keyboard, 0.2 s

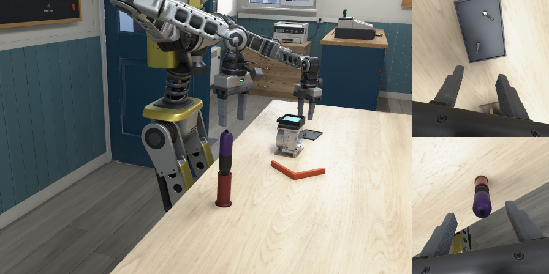R 78 320 1085, 0 100 0, -65 0 -76, 70. L 425 479 1700, -1 100 0, 55 0 -84, 47. Base. Camera 1338, 1 33 95, 100 -3 0

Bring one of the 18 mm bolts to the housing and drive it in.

L> d5 f32 w9 q3
